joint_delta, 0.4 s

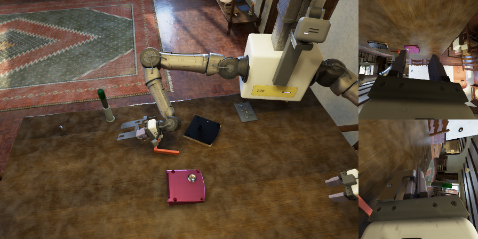R joints 38 97 -69 125 16 -98 -142, 323 -640 148, 16 -92 -36, 0 -37 93, 3. L joints 74 44 -67 94 107 -73 -53, 565 157 216, 0 -64 -77, 99 -11 9, 52. Torso joints 492. Base. Camera 986 -371 1095, -63 -7 -77, -10 100 -1

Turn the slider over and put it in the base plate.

R501503501502500498495497 L501500500500500499501500 B500500500
